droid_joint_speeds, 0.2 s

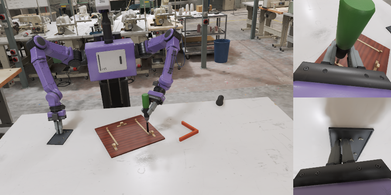R joints 142 40 -2 115 -82 -24 63, 482 -374 779, 31 -3 -95, 10 100 0, 9. L joints 124 33 28 93 64 -20 59, 653 128 914, 56 -67 -49, -77 -64 0, 31. Torso joints 677. Base. Camera 1825 -63 1562, -89 15 -43, 20 98 -7

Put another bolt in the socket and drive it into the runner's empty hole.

[0.00, -0.01, 0.00, 0.00, -0.02, 0.01, 0.02, 1.00, 0.00, 0.00, 0.00, 0.00, 0.00, 0.00, 0.00, 1.00, 0.000, 0.000, 0.000, 0.00]
